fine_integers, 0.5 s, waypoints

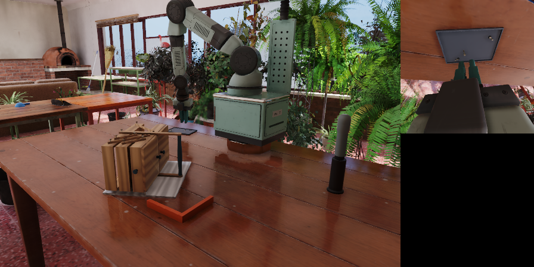R 2 -413 822, -19 -14 -97, 44 -90 4, 12. Camera 1039 682 1165, -70 -66 -27, -68 73 -1
219,-41330,82239,29552,6711,-3385,1218

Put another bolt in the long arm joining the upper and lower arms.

-1208,-41150,78950,29734,7352,-3660,1218
